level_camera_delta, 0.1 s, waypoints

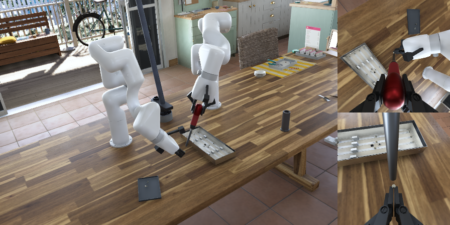R -21 858 1239, 60 77 21, 32 0 -95, 2. L 81 649 1275, -34 93 -11, -94 -34 3, 35. Camera 920, -4 46 89, 100 8 0

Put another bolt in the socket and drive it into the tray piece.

R506486502500502500498 L500500500500501500465
